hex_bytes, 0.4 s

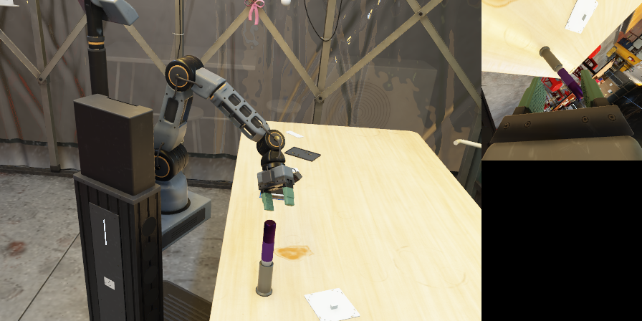R 145 654 1148, 15 73 -67, 76 -51 -39, 60. Base. Camera 1613, 2 41 91, 100 -5 0

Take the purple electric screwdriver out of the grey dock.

47C9B795CC2DA7BBB05C6800800800
